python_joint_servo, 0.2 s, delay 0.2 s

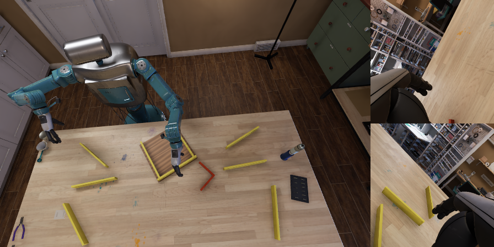R joints 95 66 -55 132 72 -90 55, 470 -248 300, 9 2 -100, 99 12 9, 96, tips 15 -12 123, 21 106 124, 4 106 125. L joints 68 37 -20 73 35 -77 -12, 687 432 203, 14 27 -95, -98 19 -9, 96, tips 16 12 123, 21 -106 124, 4 -106 126. Torso joints 230. Base. Camera 921 496 1157, -46 -2 -89, 7 100 -6
right.servo_j([1.655, 1.146, -0.961, 2.301, 1.262, -1.568, 0.952])
right.gripper.move(0.096)
right.move_thumb(0.015, -0.012, 0.123)
right.move_index(0.021, 0.106, 0.124)
right.move_middle(0.004, 0.106, 0.125)
left.servo_j([1.195, 0.654, -0.349, 1.267, 0.604, -1.352, -0.217])
left.gripper.move(0.096)
left.move_thumb(0.016, 0.012, 0.123)
left.move_index(0.021, -0.106, 0.124)
left.move_middle(0.004, -0.106, 0.126)
torso.move(0.230)
base.move(0.000, 0.000, 0.000)

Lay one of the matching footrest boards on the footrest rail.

right.servo_j([1.653, 1.150, -0.960, 2.301, 1.263, -1.564, 0.949])
left.servo_j([1.196, 0.653, -0.350, 1.270, 0.602, -1.354, -0.215])
left.move_thumb(0.016, 0.011, 0.124)
base.move(0.009, -0.008, -0.051)
